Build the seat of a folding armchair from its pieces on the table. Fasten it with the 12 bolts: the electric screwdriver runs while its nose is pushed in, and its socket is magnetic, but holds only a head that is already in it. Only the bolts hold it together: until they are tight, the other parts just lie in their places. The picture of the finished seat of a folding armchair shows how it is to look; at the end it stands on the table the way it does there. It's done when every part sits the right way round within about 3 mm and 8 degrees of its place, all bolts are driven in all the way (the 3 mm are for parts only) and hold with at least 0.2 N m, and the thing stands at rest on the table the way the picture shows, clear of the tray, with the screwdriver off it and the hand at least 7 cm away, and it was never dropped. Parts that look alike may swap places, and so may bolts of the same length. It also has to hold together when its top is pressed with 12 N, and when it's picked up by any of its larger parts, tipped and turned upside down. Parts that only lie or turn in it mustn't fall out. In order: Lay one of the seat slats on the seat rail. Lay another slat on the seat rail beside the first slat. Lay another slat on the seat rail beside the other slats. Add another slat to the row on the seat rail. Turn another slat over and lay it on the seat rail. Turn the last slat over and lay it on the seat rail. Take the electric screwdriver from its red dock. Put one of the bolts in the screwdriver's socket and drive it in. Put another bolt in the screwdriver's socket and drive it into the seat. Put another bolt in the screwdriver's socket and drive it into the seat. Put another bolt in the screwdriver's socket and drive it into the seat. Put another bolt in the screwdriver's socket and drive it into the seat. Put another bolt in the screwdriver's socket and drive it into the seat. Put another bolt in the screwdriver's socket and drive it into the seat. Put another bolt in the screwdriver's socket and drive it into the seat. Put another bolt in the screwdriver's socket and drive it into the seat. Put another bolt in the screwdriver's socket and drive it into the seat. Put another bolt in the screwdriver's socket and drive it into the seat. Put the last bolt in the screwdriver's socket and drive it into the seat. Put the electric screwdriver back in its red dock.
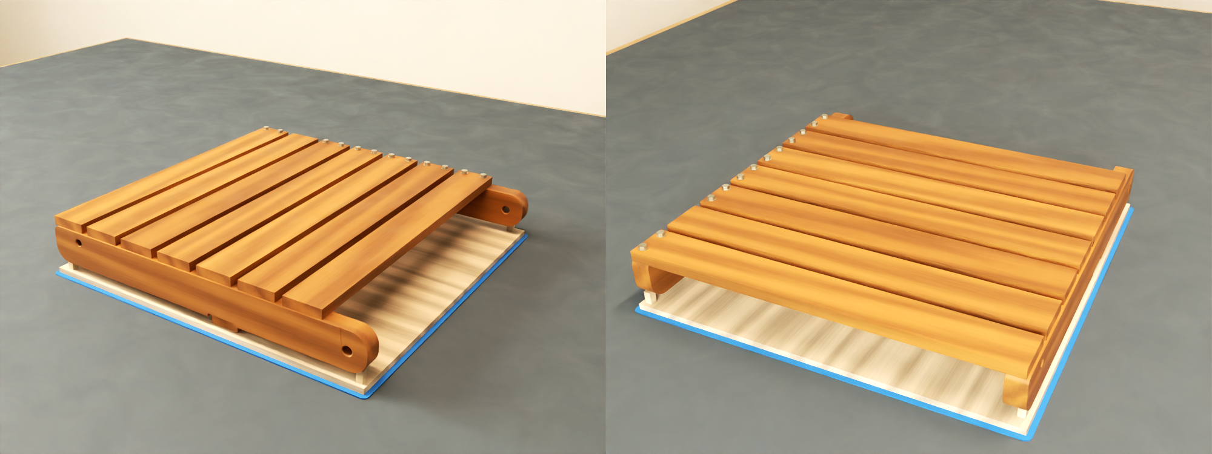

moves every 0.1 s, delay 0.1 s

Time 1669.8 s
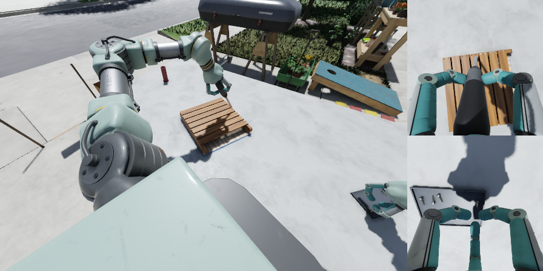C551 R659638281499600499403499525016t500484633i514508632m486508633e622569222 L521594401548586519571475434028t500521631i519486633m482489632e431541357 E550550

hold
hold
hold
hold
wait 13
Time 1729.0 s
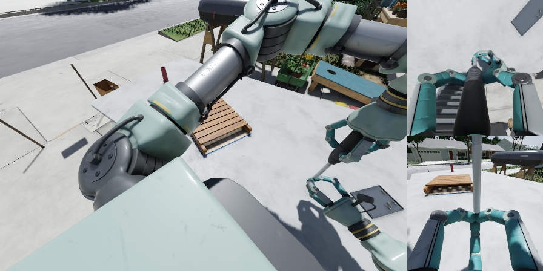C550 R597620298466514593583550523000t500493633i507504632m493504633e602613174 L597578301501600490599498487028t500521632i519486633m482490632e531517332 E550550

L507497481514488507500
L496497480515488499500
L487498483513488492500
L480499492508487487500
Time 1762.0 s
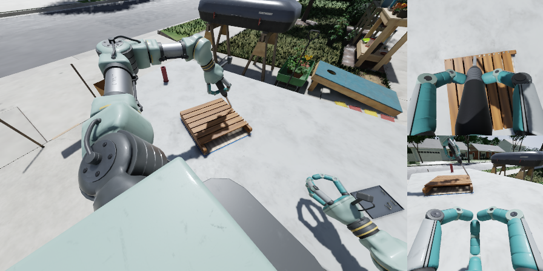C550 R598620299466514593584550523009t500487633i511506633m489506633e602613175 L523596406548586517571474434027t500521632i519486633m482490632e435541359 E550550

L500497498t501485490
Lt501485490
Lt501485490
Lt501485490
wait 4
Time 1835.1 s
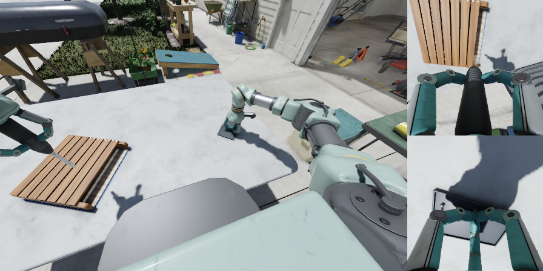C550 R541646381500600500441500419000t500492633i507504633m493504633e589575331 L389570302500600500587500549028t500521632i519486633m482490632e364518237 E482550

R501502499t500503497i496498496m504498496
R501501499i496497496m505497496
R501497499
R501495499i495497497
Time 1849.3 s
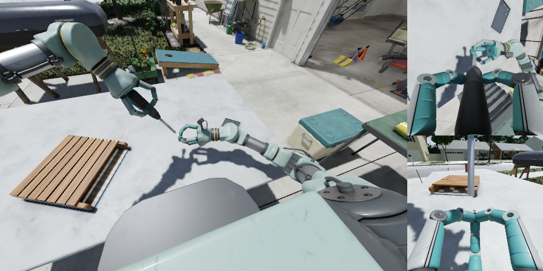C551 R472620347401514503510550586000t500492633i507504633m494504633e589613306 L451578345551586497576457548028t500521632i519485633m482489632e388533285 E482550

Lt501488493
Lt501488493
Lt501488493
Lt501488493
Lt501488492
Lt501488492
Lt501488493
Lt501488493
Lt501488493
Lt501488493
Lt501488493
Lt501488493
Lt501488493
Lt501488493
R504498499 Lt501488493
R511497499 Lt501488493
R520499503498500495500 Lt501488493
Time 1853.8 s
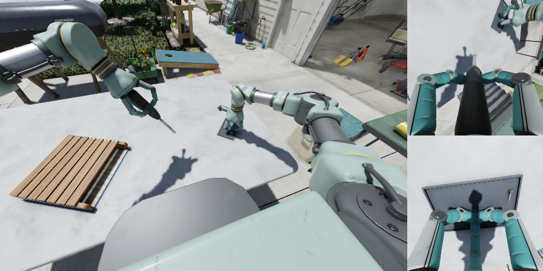C551 R541645383501600500588499548000t500492633i507504633m494504633e588570332 L451578345551586497576457548028t500521632i519485633m482489632e388533284 E482550

Rt500505497i493496495m507496495 Lt501488492
Rt500505496m508495494 Lt501488492
Rt500506496i492495494 Lt501488493
Rt500504497i495497496m506497496 Lt501488493
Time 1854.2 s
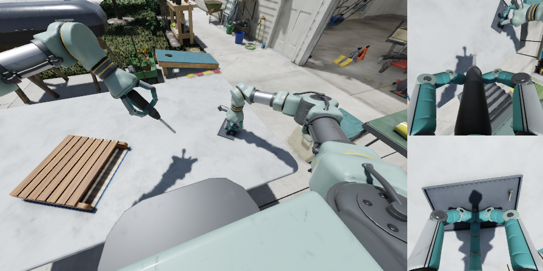C551 R541645383501600500588500548000t500492633i507504633m494504633e588570332 L451578345551586497576457548028t500521632i519485633m482489632e388533284 E482550

Lt501488493
Lt501488493
Rm505497496 Lt501488493
Rt500501498i497499497m503498497 Lt501488493
Rt500498499i501501499m499501499 Lt501488493
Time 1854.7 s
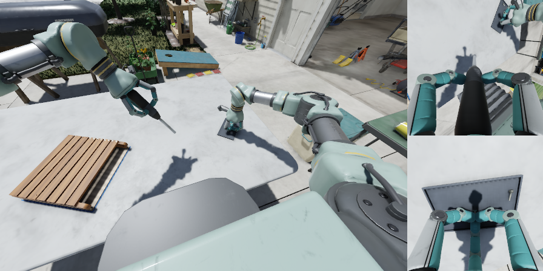C551 R541645383501600500588500548000t500492633i507504633m494504633e588570332 L451578345551586497576457548028t500521632i519485633m482489632e388533284 E482550

Rt500497500i502501500m497502500 Lt501488492
Lt501488492
Lt501488493
Rt500496500i504502500m497502500 Lt501488493
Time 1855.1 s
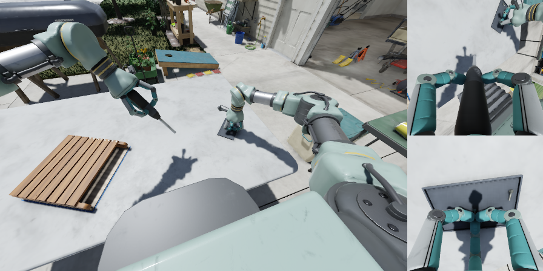C551 R541645383501600500588500548004t500490632i508505632m491505633e588570332 L451578345551586497576457548028t500521632i519485633m482489632e388533284 E482550

Lt501488493i478513482
Lt501488493
Ri501501500 Lt501488493
Rt500498500i502501500m497501500 Lt501488492
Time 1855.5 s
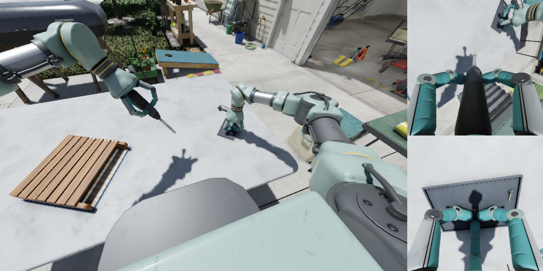C551 R541645383501600500588500548012t500486633i512507632m489507633e588570332 L451578345551586497576457548028t500521632i519485633m482489632e388533284 E482550

Lt501488492
Rm498501500 Lt501488492
Lt501488492
Lt501488492
R499497498 Lt501488492
R499494498t500501500i499500500m501499500 Lt501488492
R500490498 Lt501488492
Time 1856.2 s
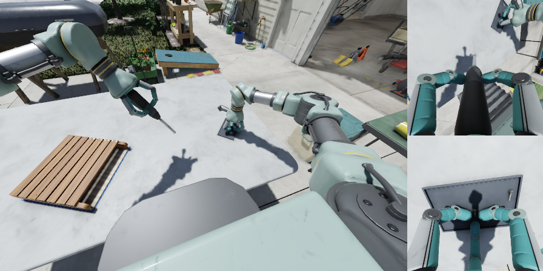C551 R541645383500600500588500548016t500484633i514508632m486508633e588569332 L451578345551586497576457548028t500521632i519485633m482489632e388533284 E482550

R500486498 Lt501488492
R500483498t500503499i496498498m504498498 Lt501488492
R500483499t500505497i494496496m506497496 Lt501488492
R500489499t500505497i493496495m507496495 Lt501488492
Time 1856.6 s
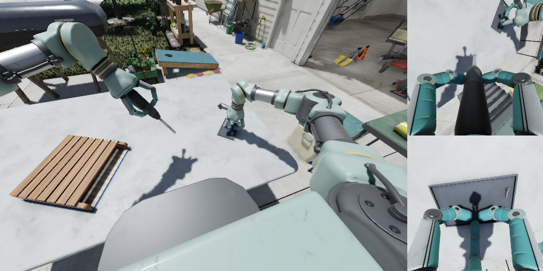C551 R541641382500600500588499548014t500485632i513508632m487507633e589567332 L451578345551586497576457548028t500521632i519485633m482489632e388533284 E482550

Rt500504498i495497497m505497497 Lt501488492
Rt500498502i503502503m497502503 Lt501488492
Rt500497503i504503504 Lt501488492
Lt501488492
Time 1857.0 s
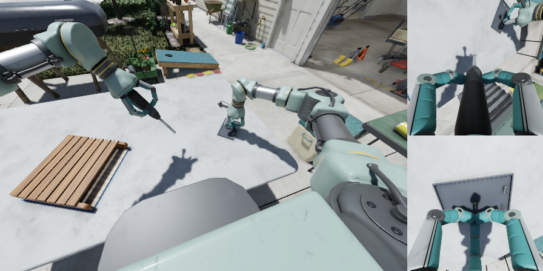C551 R541638382500600500588500548002t500490630i507504629m492504630e589566332 L451578345551586497576457548028t500521632i519485633m482489632e388533284 E482550

Lt501488492
Lt501488492
Lt501488492
Lt501488492
Lt501488492
Lt501488492
Lt501487492
Lt501487492
Lt501488492
Lt501488492
Lt501488492
Lt501488492
Lt501487492
Lt501487492
Lt501488492
Lt501488492
Lt501488492
Lt501487492
Lt501487492
Lt501487492
Lt501488492
Lt501488492
Lt501488492
Lt501487492
Lt501487492
Lt501487492
Lt501488492
Lt501488492
Lt501488492
Lt501487492
Lt501487492
Lt501487492
Lt501487492
Lt501488492
Lt501488492
Lt501487492
Lt501487492
Lt501487492
Lt501487492
Lt501487492
Lt501487492
Lt501488492
Lt501488492
Lt501487492
Lt501487492
Lt501487492
Lt501487492
Lt501487492
R499502499500498500500 Lt501487492
R499507499500496500500 Lt501487492
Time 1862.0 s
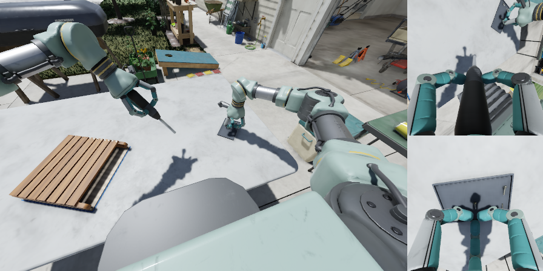C551 R541638382500600500588500548009t500488632i511506632m489506632e589566332 L451578345551586497576457548028t500521632i519485633m482489632e388533284 E482550

R499510499500494500500 Lt501487492
R500510499501494500500 Lt501487492
R500508499501495500500 Lt501487492
R500506499501496500500 Lt501487492
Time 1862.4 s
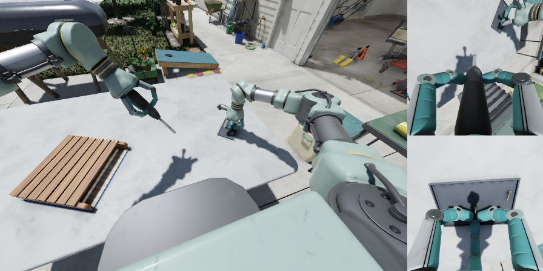C551 R541643383500600500584499554009t500487632i511506632m489506632e588568332 L451578345551586497576457548028t500521632i519485633m482489632e388533284 E482550

R500505499 Lt501487492
R500504499500499500500 Lt501487492
R500503500 Lt501487492
R500502500t500505500i496498500m504498500 Lt501487492
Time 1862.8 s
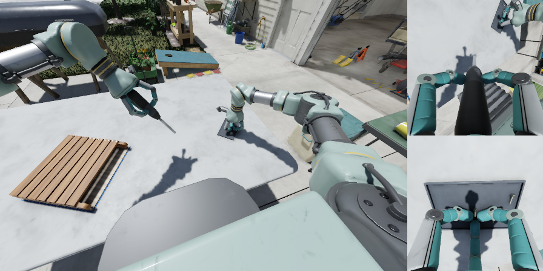C551 R541645383500600501582499557009t500487632i511506632m489506632e588569332 L451578345551586497576457548028t500521632i519485633m482489632e388533284 E482550

R499502499 Lt501487492
R499501498t500505500i496497500m504498500 Lt501487492
R500501498t500504500i496497500m504498500 Lt501487492
Rt500499500i501500500m504497500 Lt501487492
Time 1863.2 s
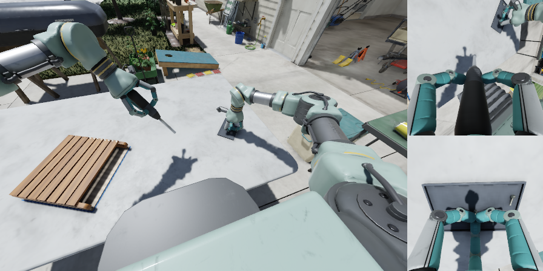C551 R541646383500600501582499557001t500493632i507505632m493505632e588570333 L451578345551586497576457548028t500521632i519485633m482489632e388533285 E482550

Rt500501499i499499499m501499499 Lt501487492
Rt500503498i496497497m503498497 Lt501487492
R500498499t500504498m503498497 Lt501487492
R500495498m504498497 Lt501487492
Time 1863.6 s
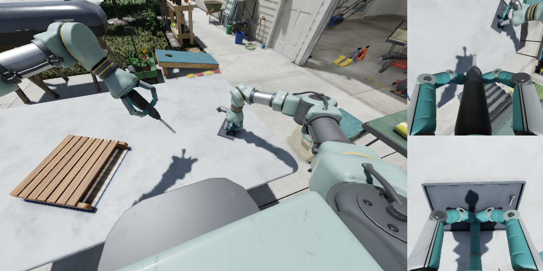C551 R541646383500600501582499557000t500493632i507504632m493504632e588570333 L451578345551586497576457548028t500521632i519485633m482489632e388533285 E482550

R500493498 Lt501487492
R500491498i495497497 Lt501487492
R500489498 Lt501487492
R500487498 Lt501487492
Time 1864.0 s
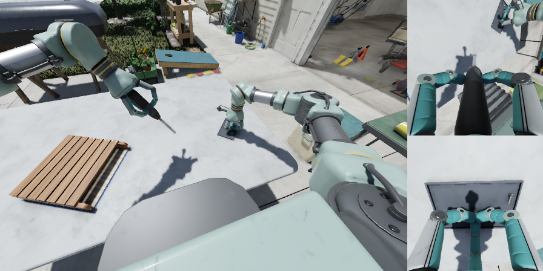C551 R541644383500600501582499557000t500493632i507504632m494504632e588569332 L451578345551586497576457548028t500521632i519485633m482489632e388533284 E482550

R500485498 Lt501487492
R500485498 Lt501487492
R500489498 Lt501487492
Lt501487492m519509486
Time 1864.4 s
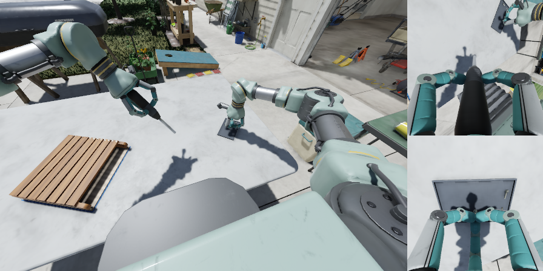C551 R541639383500600501582499557000t500493632i507504633m494504632e589566332 L451578345551586497576457548028t500521632i519485633m482489632e388533284 E482550

Lt501487492
Lt501487492
Lt501487492
Lt501487492
Lt501487492
Lt501487492
Lt501487492
Lt501487492
Lt501487492
Lt501487492
Lt501487492
Lt501487492
Lt501487492
Lt501487492
Lt501487492
Lt501487492
Lt501487492
Lt501487492
Lt501487492
Lt501487492
Lt501487492
Lt501487492
Lt501487492
Ri495496496 Lt501487492
Lt501487492
Lt501487492
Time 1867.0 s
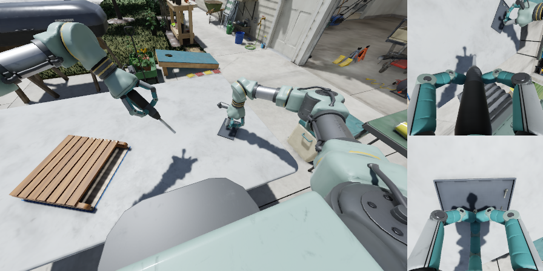C551 R541639383500600501582499557000t500493632i507504633m494504632e589565332 L451578345551586497576457548028t500521632i519485633m482489632e388533284 E482550

Lt501487492
Lt501487492
Lt501487492
Lt501487492
Lt501487492
Lt501487492
Lt501487492
Lt501487492
Lt501487492
Lt501487492
Lt501487492
Lt501487492
Lt501487492
Lt501487492
Lt501487492
Lt501487492
Lt501487492
Lt501487492
Lt501487492
Lt501487492
Lt501487492
R500495499 L497495498t501487492
R499489498 L495490499500500501500t501487492
R494483495500499503500 L496492499t501487492i478514481
R485480491500497509500 L501499499t501487492i478514482
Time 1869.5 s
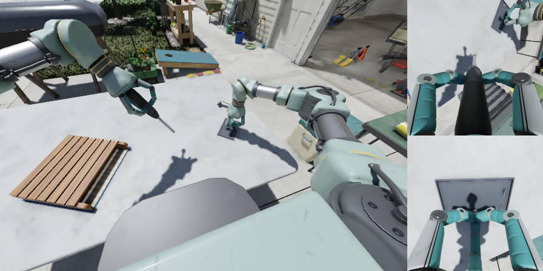C551 R541637383500600500582499557000t500493632i507504633m494504632e590565332 L450577345550586497576457548028t500521632i519485633m482489632e388532284 E482550

R475482487501496515500 L504505498t501487492
R467486483502494520500 L503503498t501487492
R462489480502493523500e513519489 Lt501487492
R461490478502493525500 Lt501487492e502498501
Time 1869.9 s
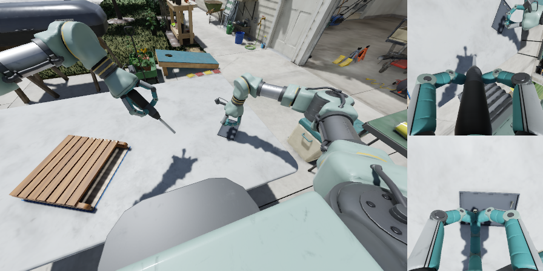C551 R530631378480598501577515562000t500493632i507504632m494504632e594565330 L451578345550587497577458548028t500521632i519485633m482489632e389533285 E482550

R461491477503493525500 Lt501487492
R461491477504494525500i495497497 Lt501487492
R461493477504494525500 Lt501487492
R460494478505494525500 Lt501487492
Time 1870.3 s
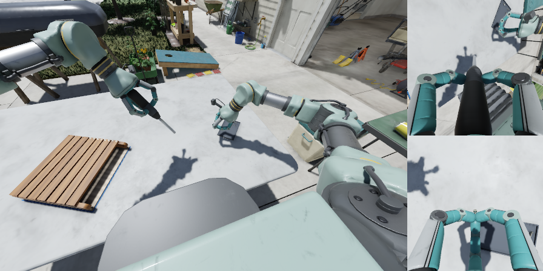C551 R515628370449586502563535569000t500493632i507504633m494504632e599573325 L451578345550587497577457548028t500521632i519485633m482489632e389532284 E482550

R460494479505494525500 Lt501487492
R459493478506495525500 Lt501487492
R460492477506496525500 Lt501487492
R461491476507496525500 Lt501487492
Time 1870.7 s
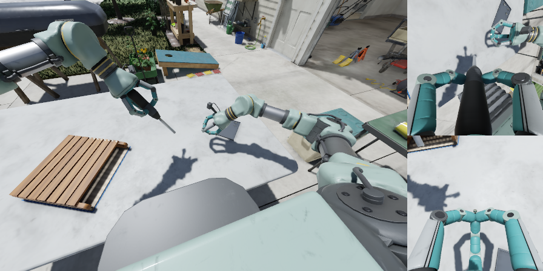C551 R498625362424565502544548576000t500493632i507504633m494504632e601583320 L451578345550587497577458548028t500521632i519485633m482489632e389532284 E482550

R462491476507496525500 Lt501487492
R462492476507496525500 Lt501487492
R463493477507497524500 Lt501487492
R464494479507498523500 Lt501487492
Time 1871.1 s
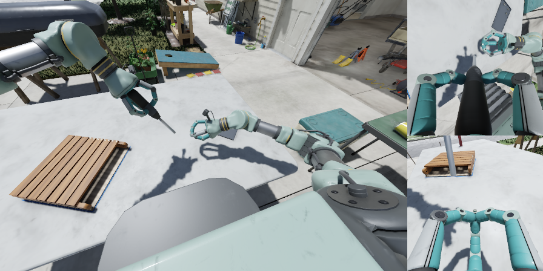C551 R483622353407537502523552582000t500493632i507504633m494504632e598596314 L451578345550587497577458548028t500521632i519485633m482489632e389532285 E482550

R470495483506499519500 Lt501487492
R478496487504500514500 Lt501487492
R488496492502500508500 Lt501487492
R495497496 Lt501487492
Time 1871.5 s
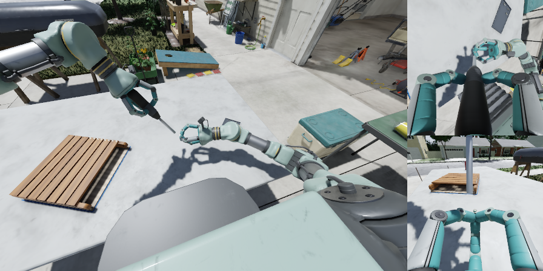C551 R474620348401517503511550586000t500493632i507504633m494504632e590610307 L451578345550587497577457548028t500521632i519485633m482489632e389532285 E482550

Lt501487492
Lt501487492
Lt501487492
Lt501487492
Lt501487492
Lt501487492
Lt501487492
Lt501487492
Lt501487492
Lt501487492
Lt501487492
Lt501487492
Lt501487492
Lt501487492
Lt501487492
Lt501487492
Lt501487492
Lt501487492
Lt501487492
Lt501487492
Lt501487492
Lt501487492
Lt501487492
Lt501487492
Lt501487492
Lt501487492
Lt501487492m518509487
Lt501487492
Lt501487492
Lt501487492
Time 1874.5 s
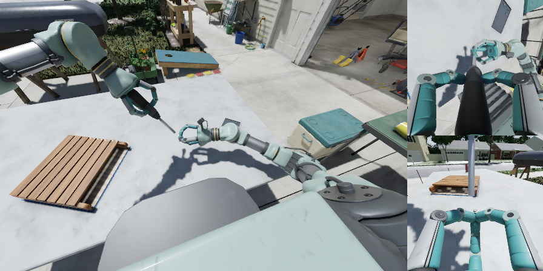C551 R472620347401514503509550586000t500493632i507504633m494504632e589612306 L451578345550587497577457548028t500521632i519485633m482489632e389532285 E482550

Lt501487492
Lt501487492
Lt501487492
Lt501487492
Lt501487492
Lt501487492
Lt501487492
Lt501487492
Lt501487492
Lt501487492
Lt501487492
Lt501487492
Lt501487492
Lt501487492
Lt501487492
Lt501487492
Lt501487492
Lt501487492
Lt501487492
Lt501487492
Lt501487492
Lt501487492
Lt501487492
L501498499t501487492
L503500501t501487492
L505502502501500500500t501487492
L505505501t501487492
L504506499t501487492
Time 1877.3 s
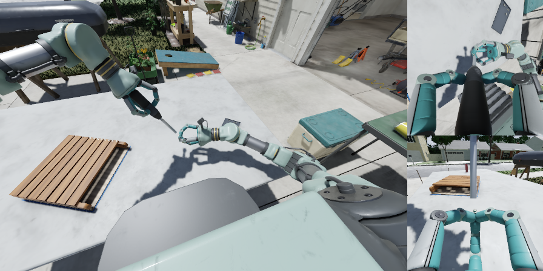C551 R472620347401514503509550586000t500493632i507504633m494504632e589612306 L452579346550587498577457548028t500521632i519485633m482489632e390533285 E482550

L503507498t501487492
L502505499t501487492
L502503499t501487492
L501501499t501487492
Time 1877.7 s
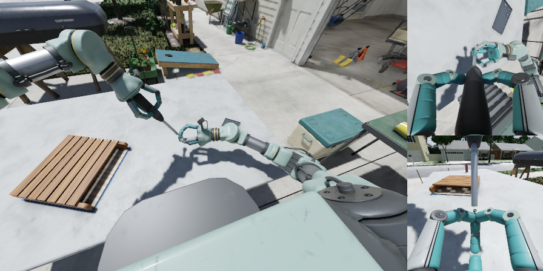C551 R472620347401514503509550586000t500493632i507504633m494504632e589612306 L453582346550587498577457548028t500521632i519485633m482489632e390535286 E482550

L502500499500500501500t501487492
L502499499t501487492
L502498498500500502500t501487492
L502497498t501487492
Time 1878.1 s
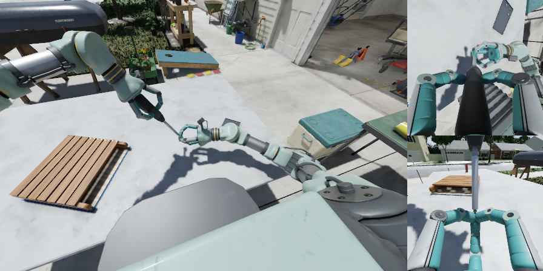C551 R472620347401514503509550586000t500493632i507504633m494504632e589612306 L454583346549587497577458548028t500521632i519485633m482489632e390535287 E482550

L503496499500500502500t501487492
L504496499500499502500t501487492
L505496499501499503500t501487492
L507495499501500505500t501487492
